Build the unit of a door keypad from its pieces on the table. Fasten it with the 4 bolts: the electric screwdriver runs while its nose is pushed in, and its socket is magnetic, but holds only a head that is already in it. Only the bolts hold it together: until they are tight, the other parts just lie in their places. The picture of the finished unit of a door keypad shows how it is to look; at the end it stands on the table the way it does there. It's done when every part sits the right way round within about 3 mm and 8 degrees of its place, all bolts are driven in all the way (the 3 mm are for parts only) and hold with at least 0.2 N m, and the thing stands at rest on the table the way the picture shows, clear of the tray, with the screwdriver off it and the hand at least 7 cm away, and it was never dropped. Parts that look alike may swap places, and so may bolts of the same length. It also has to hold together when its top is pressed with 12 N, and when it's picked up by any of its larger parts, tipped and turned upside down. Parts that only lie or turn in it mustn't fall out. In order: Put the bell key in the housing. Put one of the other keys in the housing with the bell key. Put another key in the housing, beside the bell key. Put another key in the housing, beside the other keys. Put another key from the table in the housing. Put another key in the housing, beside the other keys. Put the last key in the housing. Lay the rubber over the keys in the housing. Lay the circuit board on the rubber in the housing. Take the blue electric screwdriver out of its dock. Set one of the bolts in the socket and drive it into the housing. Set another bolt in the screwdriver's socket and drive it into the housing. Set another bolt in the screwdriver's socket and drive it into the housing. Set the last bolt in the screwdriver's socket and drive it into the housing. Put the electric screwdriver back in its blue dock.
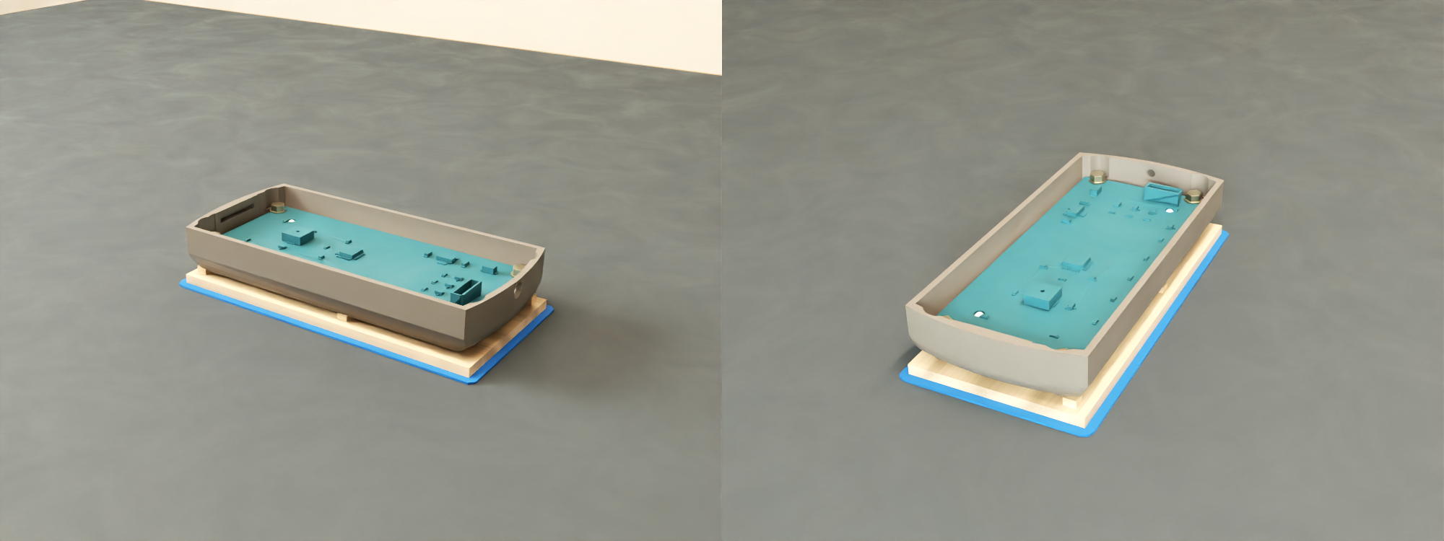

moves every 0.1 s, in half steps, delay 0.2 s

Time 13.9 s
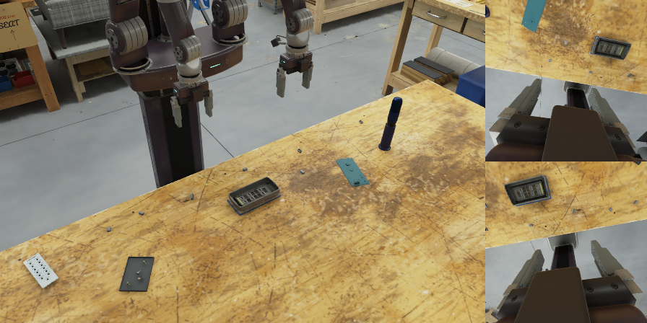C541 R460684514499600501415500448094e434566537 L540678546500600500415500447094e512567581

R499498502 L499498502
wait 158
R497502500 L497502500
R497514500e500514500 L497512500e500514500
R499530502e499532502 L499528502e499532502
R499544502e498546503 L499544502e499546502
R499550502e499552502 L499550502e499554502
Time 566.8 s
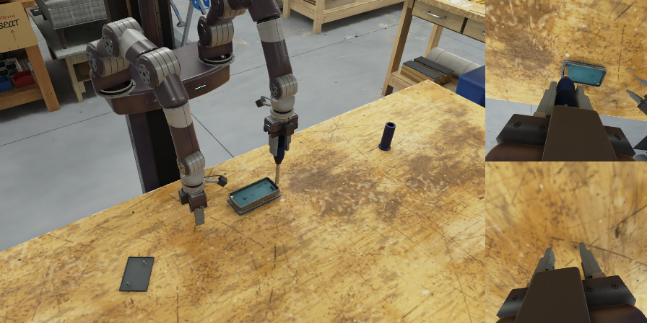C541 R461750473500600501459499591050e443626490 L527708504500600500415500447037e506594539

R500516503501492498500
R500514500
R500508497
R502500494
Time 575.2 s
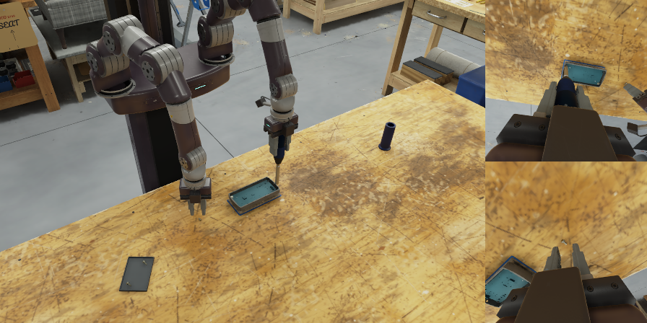C541 R461749478499600501400499494026e445626493 L527708504500600500415500447037e506594539

R497508505500464500500
R498510503500464500500
R498508503500470500500
R499504502500484500500
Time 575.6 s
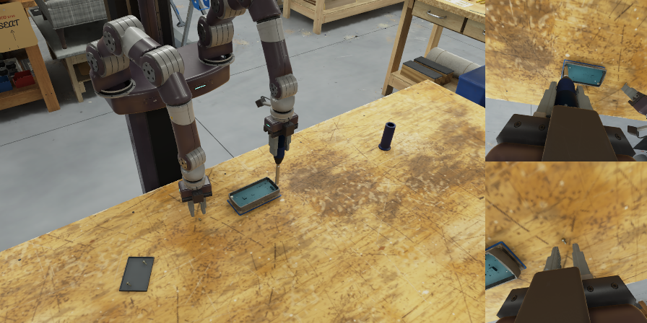C541 R460751479499600501406500467026e445627493 L527708504500600500415500447037e506594539

hold
hold
hold
hold
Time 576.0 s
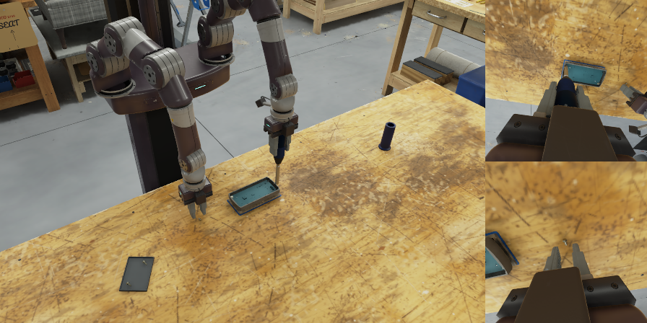C541 R460753479499600501411500454026e446628493 L527708504500600500415500447037e506594539

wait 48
R499498502500500500484
R499502502500498500500
R499506502500494500500
R496508502500492500500
R496508502500492500500
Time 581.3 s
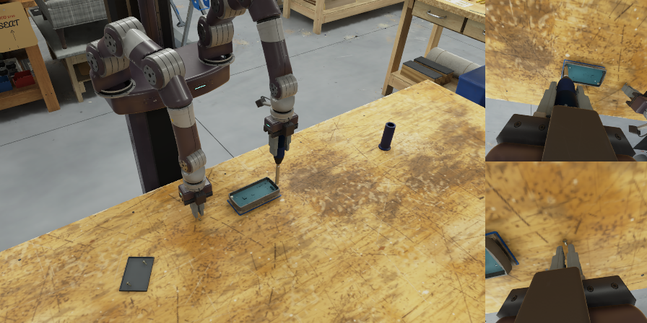C541 R460753479499600501411500453010e446629493 L527708504500600500415500447037e506594539

R497508500498494499500
R497506500498496499500
R497506500
R499506502
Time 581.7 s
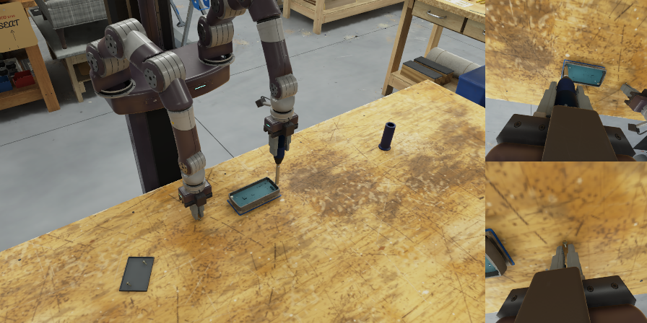C541 R460755479499600500414500448010e446631493 L527708504500600500415500447037e506594539

R498506503
R498504503
R499504502
R499498502
